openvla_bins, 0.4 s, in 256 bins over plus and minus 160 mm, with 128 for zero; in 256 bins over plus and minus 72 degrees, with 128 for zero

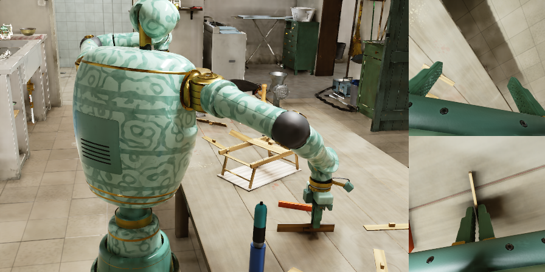R 346 271 1387, -3 94 33, 10 33 -94, 7. L -187 -224 1943, -2 94 34, -83 -21 52, 110. Base. Camera 1507, 2 -94 -34

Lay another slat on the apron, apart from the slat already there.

128 128 128 128 128 128 0 128 128 128 128 128 128 255 128 128 128
